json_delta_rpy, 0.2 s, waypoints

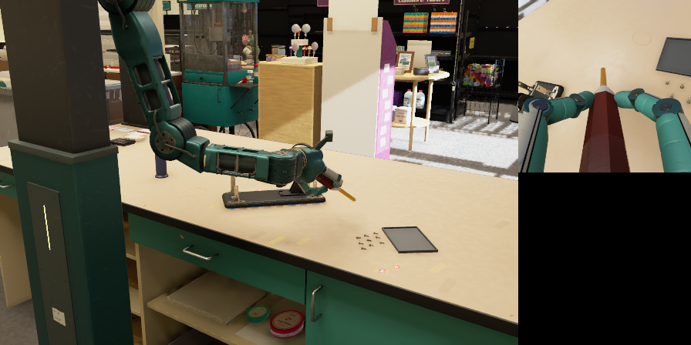R 432 -327 126, 79 -15 -60, -58 -51 -64, 24, tips 0 -22 151, 18 11 151, -16 9 151. Base. Camera -717 -969 543, 76 58 -28, 60 -80 -1

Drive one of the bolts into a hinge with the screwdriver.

{"arm": {"position": {"x": 23.8, "y": 15.2, "z": 14.9}, "rotation": {"roll": 1.3, "pitch": 5.9, "yaw": 7.6}, "grip": 0.06, "thumb": {"thumb_x": -2.0, "thumb_y": 25.0, "thumb_z": -14.0}, "index": {"index_x": -25.0, "index_y": -10.0, "index_z": -15.0}, "middle": {"middle_x": 23.9, "middle_y": -25.0, "middle_z": -21.0}}}
